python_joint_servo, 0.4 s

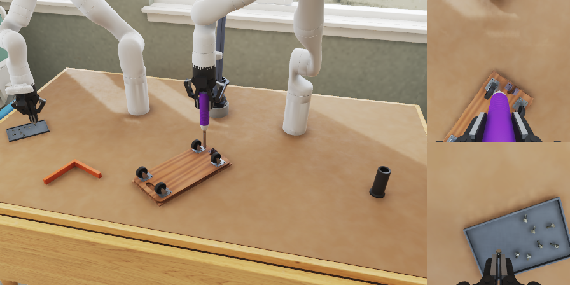R joints -78 40 -32 111 33 38 49, 290 -672 56, 0 0 -100, 39 -92 0, 2. L joints 9 31 -64 104 31 64 95, 293 18 208, 0 -1 -100, -1 100 -1, 36. Camera 1430 303 868, -80 -18 -57, -22 98 0
right.servo_j([-1.362, 0.702, -0.556, 1.940, 0.578, 0.669, 0.849])
right.gripper.move(0.002)
left.servo_j([0.161, 0.545, -1.124, 1.823, 0.544, 1.121, 1.663])
left.gripper.move(0.036)

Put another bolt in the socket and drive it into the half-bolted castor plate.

right.servo_j([-1.334, 0.675, -0.688, 1.977, 0.519, 0.791, 0.931])
right.gripper.move(0.000)
left.servo_j([0.160, 0.543, -1.125, 1.821, 0.543, 1.123, 1.664])
left.gripper.move(0.027)
